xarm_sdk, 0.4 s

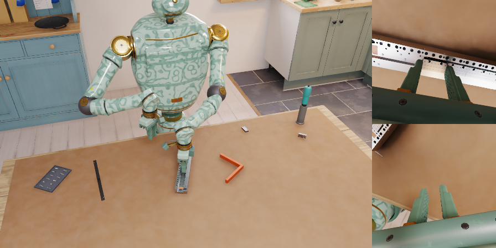R 332 -169 120, 0 0 -100, 64 -77 0, 21. L 496 -55 37, 0 0 -100, -93 36 0, 40. Base. Camera 1578 -330 1108, -78 21 -60, 27 96 -1
right.set_servo_cartesian([332.0, -169.3, 119.9, 179.8, -0.1, 40.0])
right.set_gripper_position(161)
left.set_servo_cartesian([496.0, -55.3, 37.3, 180.0, -0.2, -111.3])
left.set_gripper_position(306)
base.move(0.0, 0.0, 0.0)

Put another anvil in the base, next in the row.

right.set_servo_cartesian([331.9, -169.1, 120.0, 179.8, -0.1, 40.0])
left.set_servo_cartesian([495.4, -53.6, 31.9, 180.0, -0.2, -111.3])
left.set_gripper_position(260)
